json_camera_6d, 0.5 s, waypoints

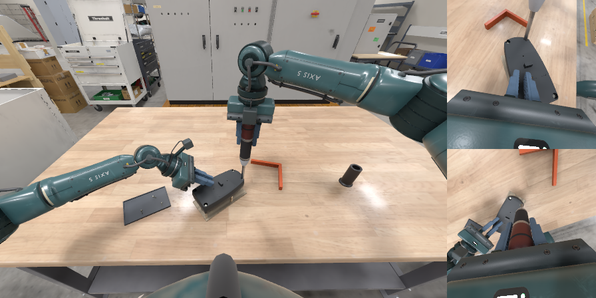R 67 -25 472, 0 78 63, 99 11 -13, 34. L -48 105 548, 76 41 50, 17 62 -76, 12. Base. Head 0 39. Camera 1277, 0 -78 -63
{"right": {"position": [0.067, -0.025, 0.472], "rotation": [0.167, -0.621, 0.766, 0.986, 0.107, -0.128], "gripper": 0.034}, "left": {"position": [-0.048, 0.105, 0.548], "rotation": [0.626, -0.666, -0.406, 0.165, 0.622, -0.765], "gripper": 0.012}, "base": [0.000, 0.000, 0.000], "head": [0.000, 0.679]}

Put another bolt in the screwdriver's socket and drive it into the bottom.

{"right": {"position": [0.067, -0.017, 0.479], "rotation": [0.169, -0.617, 0.769, 0.986, 0.113, -0.126], "gripper": 0.000}, "left": {"position": [-0.048, 0.112, 0.552], "rotation": [0.631, -0.662, -0.403, 0.157, 0.619, -0.770], "gripper": 0.012}, "base": [0.000, 0.000, 0.000], "head": [-0.001, 0.679]}
